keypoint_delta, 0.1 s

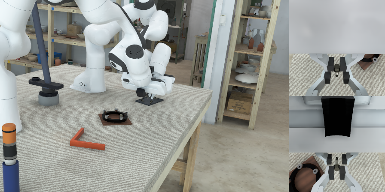R 43 391 1331, 23 76 60, 93 0 -36, 10. L 53 406 1355, -23 76 -60, -93 0 36, 24. Camera 528, 3 29 96, 100 -9 0

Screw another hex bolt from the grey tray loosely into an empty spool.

R500499500504502498495502502 L500499501
